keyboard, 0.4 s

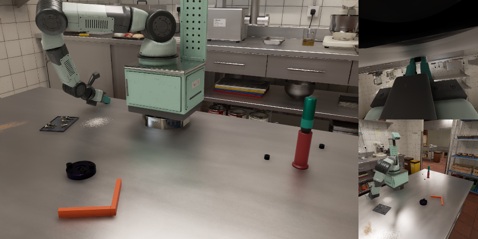R -350 462 1442, 37 50 78, -90 0 43, 15. Camera 480, 0 36 93, 100 0 0

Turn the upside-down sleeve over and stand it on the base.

> a12 r27 s33 k11 q4 j4 x15
